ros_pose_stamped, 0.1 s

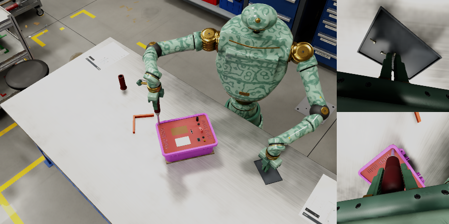R 467 -425 286, 1 1 -100, -99 -11 -1, 35. L 526 194 16, 10 -7 -99, 56 83 0, 7. Base. Camera 1463 47 1521, -60 -24 -76, -31 95 -6
right_pose: {position: {x: 0.4666, y: -0.4246, z: 0.2862}, orientation: {x: -0.744, y: 0.668, z: 0.000, w: 0.004}}
right_gripper: {position: 0.0349}
left_pose: {position: {x: 0.5265, y: 0.1935, z: 0.0161}, orientation: {x: 0.290, y: 0.955, z: -0.019, w: 0.059}}
left_gripper: {position: 0.0066}
base: {forward: 0.0000, left: 0.0000, turn_left: 0.000}

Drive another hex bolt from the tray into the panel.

right_pose: {position: {x: 0.4691, y: -0.4246, z: 0.2867}, orientation: {x: -0.744, y: 0.668, z: 0.003, w: 0.002}}
right_gripper: {position: 0.0223}
left_pose: {position: {x: 0.5268, y: 0.1934, z: 0.0137}, orientation: {x: 0.290, y: 0.955, z: -0.019, w: 0.059}}
left_gripper: {position: 0.0083}
